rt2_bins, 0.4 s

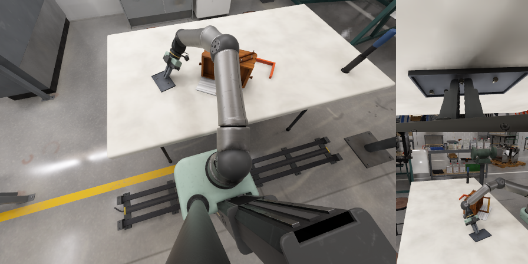R 661 146 19, -26 62 -74, -92 -38 1, 6. Base. Camera -11 134 622, 39 -11 -91, -28 -96 0

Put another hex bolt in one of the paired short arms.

0 127 123 158 121 124 126 255 128 128 128
